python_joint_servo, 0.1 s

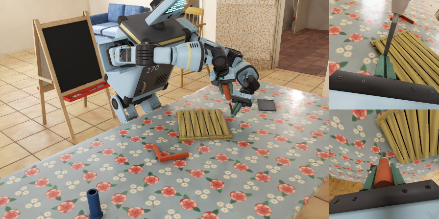R joints 133 17 -105 72 -55 67 107, 589 -13 221, -4 42 -91, -87 -47 -18, 34. L joints 90 37 -77 80 -57 46 -69, 582 66 74, 8 -86 -51, -100 -9 0, 3. Torso joints 388. Base. Camera 1414 -1212 810, -66 62 -43, 70 71 -4
right.servo_j([2.317, 0.304, -1.836, 1.256, -0.959, 1.162, 1.863])
right.gripper.move(0.034)
left.servo_j([1.576, 0.639, -1.335, 1.395, -0.994, 0.802, -1.208])
left.gripper.move(0.003)
torso.move(0.388)
base.move(0.000, 0.000, 0.000)

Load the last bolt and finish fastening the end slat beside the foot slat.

right.servo_j([2.318, 0.306, -1.835, 1.260, -0.958, 1.160, 1.865])
right.gripper.move(0.000)
left.servo_j([1.575, 0.639, -1.331, 1.398, -0.990, 0.801, -1.211])
left.gripper.move(0.005)
